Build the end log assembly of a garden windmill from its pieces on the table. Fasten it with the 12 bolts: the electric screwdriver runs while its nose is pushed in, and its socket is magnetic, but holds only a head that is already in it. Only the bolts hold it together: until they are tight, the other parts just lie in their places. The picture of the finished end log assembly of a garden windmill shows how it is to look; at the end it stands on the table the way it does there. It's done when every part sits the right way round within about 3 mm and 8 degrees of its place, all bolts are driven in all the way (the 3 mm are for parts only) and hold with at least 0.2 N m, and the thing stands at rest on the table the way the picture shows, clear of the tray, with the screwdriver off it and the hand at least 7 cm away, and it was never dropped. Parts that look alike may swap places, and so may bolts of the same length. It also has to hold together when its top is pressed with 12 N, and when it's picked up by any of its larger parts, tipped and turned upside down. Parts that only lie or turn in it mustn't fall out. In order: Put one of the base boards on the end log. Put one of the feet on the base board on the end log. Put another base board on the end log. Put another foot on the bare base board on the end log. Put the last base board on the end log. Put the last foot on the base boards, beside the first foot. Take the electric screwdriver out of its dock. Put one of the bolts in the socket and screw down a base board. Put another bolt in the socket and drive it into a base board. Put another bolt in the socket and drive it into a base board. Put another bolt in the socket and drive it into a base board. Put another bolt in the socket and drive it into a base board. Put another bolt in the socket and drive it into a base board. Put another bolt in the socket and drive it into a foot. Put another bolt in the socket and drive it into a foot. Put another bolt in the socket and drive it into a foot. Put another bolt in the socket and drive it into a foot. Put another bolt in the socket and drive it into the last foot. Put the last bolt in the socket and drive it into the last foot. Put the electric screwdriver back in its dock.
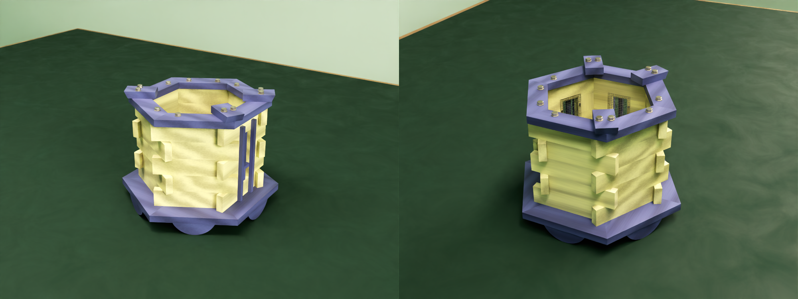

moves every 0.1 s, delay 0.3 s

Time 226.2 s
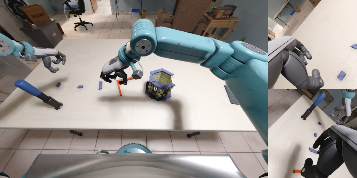C555 R473577315500600500402500518018t517523607i517570608m506543574e564541307 L394582345500600500482500402019t517476606i517429608m506456574e358534256 E500555

B520567500
B521567500
B521566500
B520566500
B520564500
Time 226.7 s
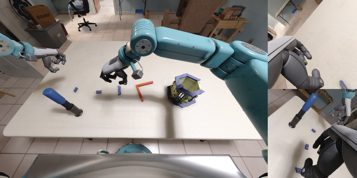C555 R471579315500600500402500520018t517523607i517570608m506543574e561543306 L393584347500600500480500402019t517476606i517429608m506456574e354536258 E500555

B519562500
B518559499
B517556499
B516552500
B515548500
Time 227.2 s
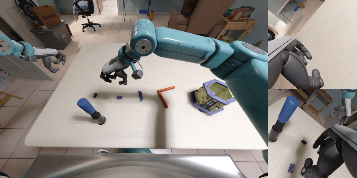C555 R475578314500600500402500519018t517523607i517570608m506543574e566542306 L396583346500600500481500402019t517476606i517429608m506456574e359535257 E500555

B513543500
B511537500
B510531500
R501500500 B508525500
B506519500
